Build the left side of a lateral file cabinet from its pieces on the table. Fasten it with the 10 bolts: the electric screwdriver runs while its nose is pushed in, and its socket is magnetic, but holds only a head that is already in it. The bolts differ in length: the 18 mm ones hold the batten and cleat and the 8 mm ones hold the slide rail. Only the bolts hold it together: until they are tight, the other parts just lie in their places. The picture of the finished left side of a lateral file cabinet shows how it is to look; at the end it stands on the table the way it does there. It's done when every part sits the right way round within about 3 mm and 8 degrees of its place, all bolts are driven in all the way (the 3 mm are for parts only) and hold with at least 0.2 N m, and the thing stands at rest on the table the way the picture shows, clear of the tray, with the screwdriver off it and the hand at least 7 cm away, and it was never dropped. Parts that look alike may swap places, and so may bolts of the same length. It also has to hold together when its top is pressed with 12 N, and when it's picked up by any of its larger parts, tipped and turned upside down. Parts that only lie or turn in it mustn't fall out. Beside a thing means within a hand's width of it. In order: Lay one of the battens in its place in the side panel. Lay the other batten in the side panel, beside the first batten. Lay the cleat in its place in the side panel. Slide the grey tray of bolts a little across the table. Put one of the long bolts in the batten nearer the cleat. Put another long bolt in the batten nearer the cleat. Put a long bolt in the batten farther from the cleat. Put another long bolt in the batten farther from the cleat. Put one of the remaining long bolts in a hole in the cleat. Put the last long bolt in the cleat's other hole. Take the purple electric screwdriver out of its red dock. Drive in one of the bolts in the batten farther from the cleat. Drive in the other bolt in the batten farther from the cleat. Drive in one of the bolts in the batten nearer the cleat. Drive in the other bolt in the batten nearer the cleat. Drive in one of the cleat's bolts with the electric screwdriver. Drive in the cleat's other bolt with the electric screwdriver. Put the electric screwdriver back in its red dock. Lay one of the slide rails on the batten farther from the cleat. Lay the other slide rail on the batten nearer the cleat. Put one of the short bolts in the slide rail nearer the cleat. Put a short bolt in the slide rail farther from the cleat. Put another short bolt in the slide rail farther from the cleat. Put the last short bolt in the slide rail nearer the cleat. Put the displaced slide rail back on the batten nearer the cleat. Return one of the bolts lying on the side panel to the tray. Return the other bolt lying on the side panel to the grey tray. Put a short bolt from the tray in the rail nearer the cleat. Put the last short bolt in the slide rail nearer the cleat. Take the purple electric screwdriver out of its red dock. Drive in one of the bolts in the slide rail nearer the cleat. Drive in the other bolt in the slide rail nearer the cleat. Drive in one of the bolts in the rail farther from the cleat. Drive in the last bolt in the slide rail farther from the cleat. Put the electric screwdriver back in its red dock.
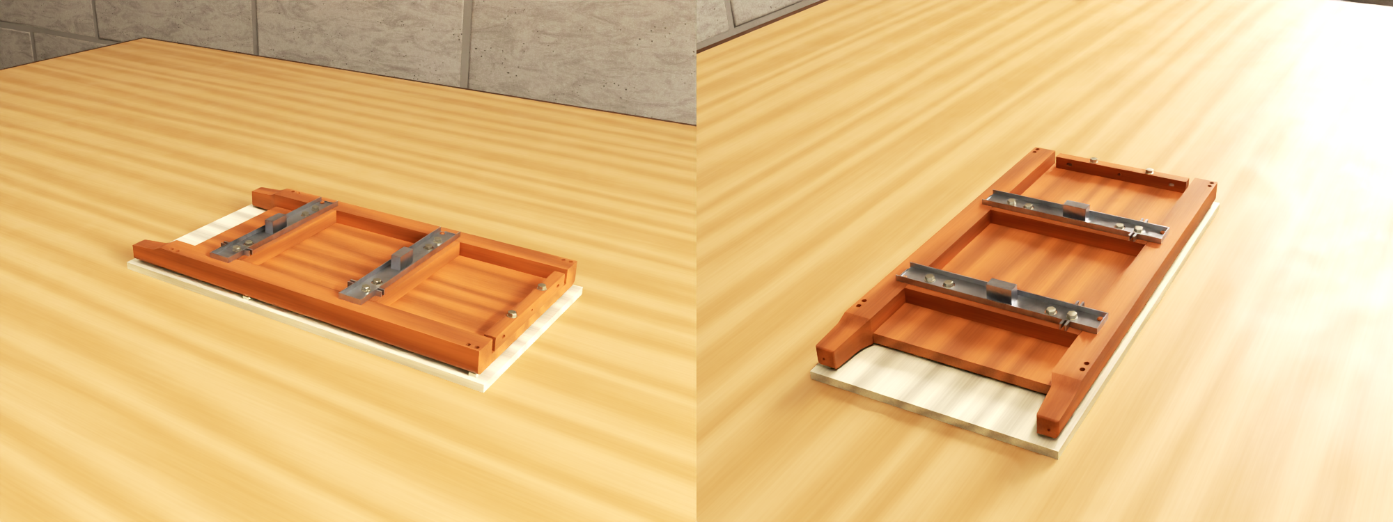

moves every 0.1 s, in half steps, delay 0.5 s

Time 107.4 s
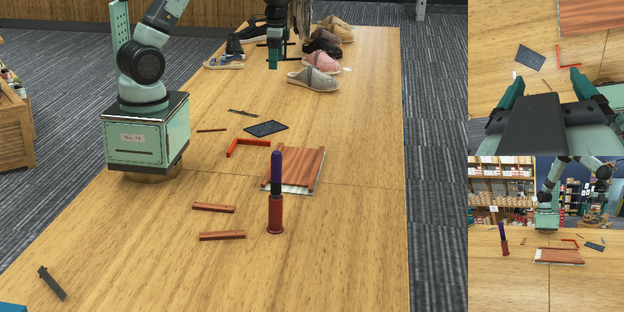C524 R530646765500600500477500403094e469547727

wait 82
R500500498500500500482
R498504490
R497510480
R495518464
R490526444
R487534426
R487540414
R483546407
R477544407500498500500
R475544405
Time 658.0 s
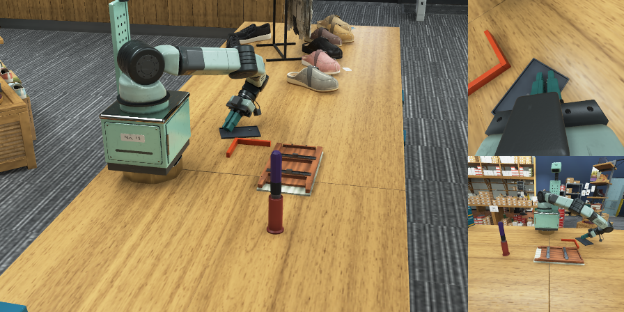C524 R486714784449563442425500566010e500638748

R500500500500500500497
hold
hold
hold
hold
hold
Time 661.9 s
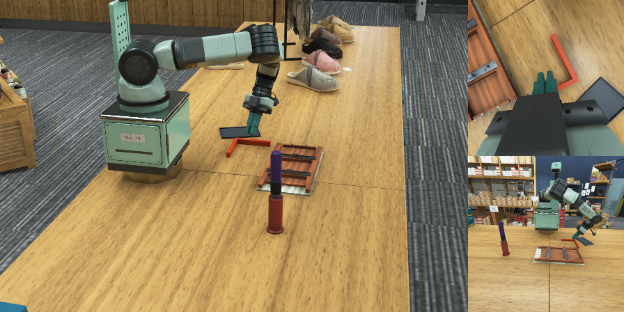C524 R510702742474587457414500551006e515609698

R551500414520490491500
R549502412520488491500
R549504412520488491500e453502408
R551504416520490491500
R549504418520490491500
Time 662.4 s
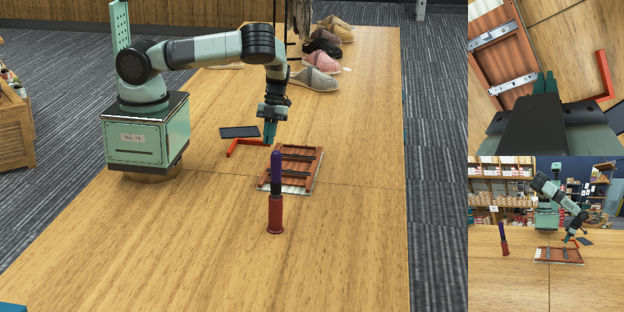C524 R524701718487595472409500542006e509602669

R549504418518490493500
R545508420518490493500e458528439
R538510437516492495500
R528514451512494496500
R515516473
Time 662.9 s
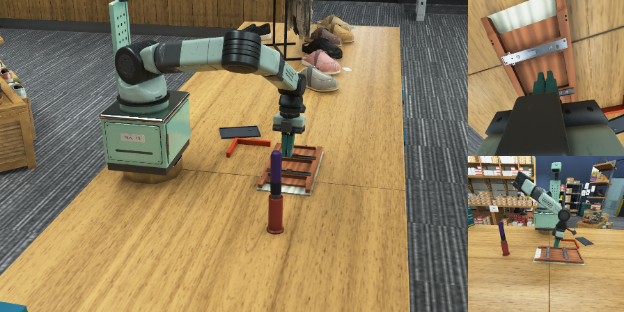C524 R538702694496599489405500532006e496602646

R504516492
R502510500500500500500
R500504500
hold
hold
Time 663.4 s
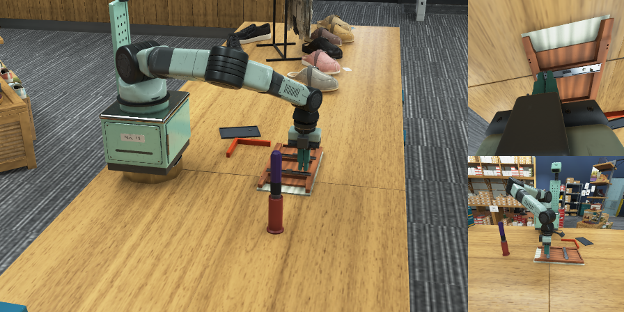C524 R547705679500600501403500525006e489609635

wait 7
R500502502
R502504506
R502506508
R502506508
R502504508
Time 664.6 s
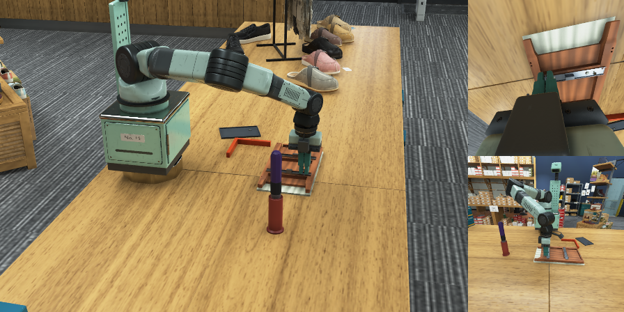C524 R547707679500600501403500525006e489610635

R500504504
hold
R500502500
R500502498
hold
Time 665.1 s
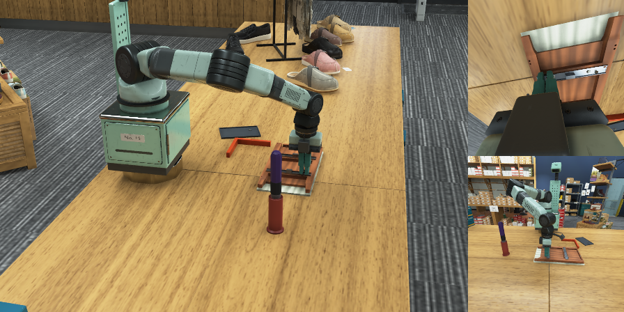C524 R548708681500600501403500525006e490611636

R500502500
R500504500
hold
R500504500
hold
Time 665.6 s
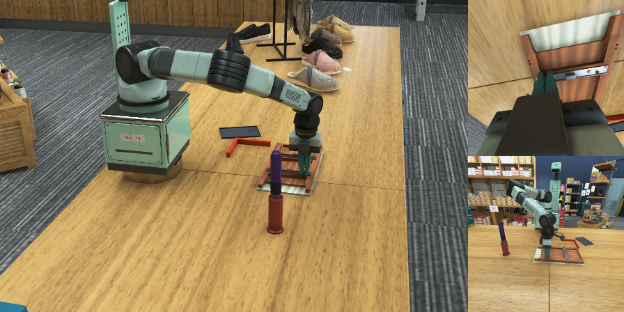C524 R548708680500600501403500525006e490611636

R500502500
R500500500
hold
hold
hold
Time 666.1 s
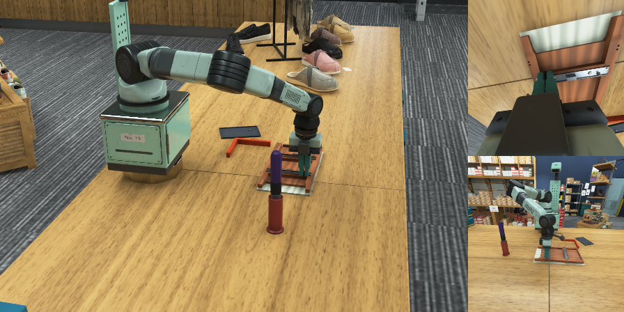C524 R548709680500600501403500525006e490612636

hold
hold
R500500500500500500507
hold
hold
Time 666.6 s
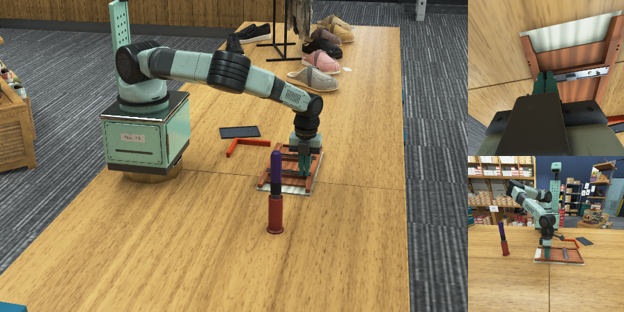C524 R548709680500600501403500525006e490612636

hold
hold
hold
hold
hold
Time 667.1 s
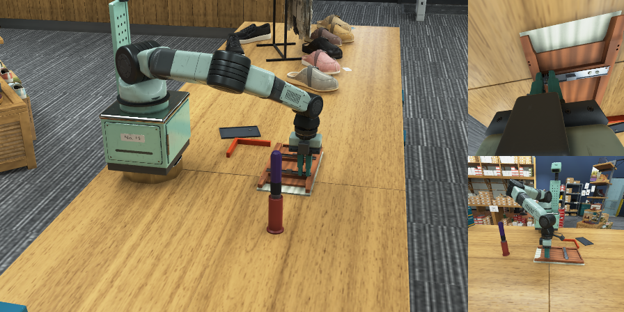C524 R548709680500600501403500525013e490612636

hold
hold
hold
hold
hold
